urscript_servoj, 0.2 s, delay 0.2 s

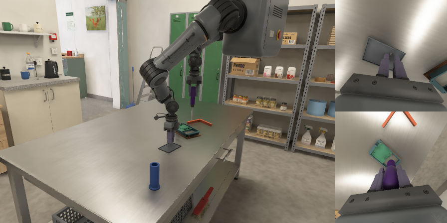R joints 87 26 -113 112 -69 -11 47, 379 -108 261, 0 -1 -100, -79 -61 1, 34. L joints 41 32 -89 85 -56 -37 -33, 337 158 35, 0 0 -100, 28 -96 0, 16. Torso joints 598. Base. Camera -387 1042 561, 62 -73 -29, -76 -65 3
servoj([1.5264, 0.4532, -1.9658, 1.9529, -1.1984, -0.1864, 0.8150]) # right
rq_move(163) # right
servoj([0.7167, 0.5624, -1.5608, 1.4890, -0.9796, -0.6449, -0.5682]) # left
rq_move(212) # left
set_torso([0.598])
set_base([0.000, 0.000, 0.0000])

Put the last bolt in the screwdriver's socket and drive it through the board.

servoj([1.5280, 0.4534, -1.9647, 1.9538, -1.1996, -0.1848, 0.8154]) # right
rq_move(189) # right
servoj([0.7078, 0.5484, -1.5699, 1.4522, -0.9485, -0.6368, -0.5959]) # left
